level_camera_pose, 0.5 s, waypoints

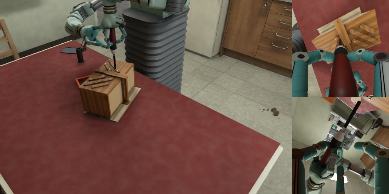R -212 506 1120, 79 11 -60, 60 0 80, 70, tips 0 -43 147, 37 21 147, -38 21 147. L -163 496 1070, 0 100 -4, -28 -3 -96, 26, tips 0 22 132, 18 -10 131, -18 -9 132. Base. Camera 835, 0 61 79, 100 1 0
R447627530579511440560500580070t500500500i500500500m500500500 L459624517500600496472497404026t500500500i500500500m500500500 B500500500

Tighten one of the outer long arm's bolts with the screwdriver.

R448627535582510444557500582070 L461624522500600497476498403011t501483487i480515484m514508490
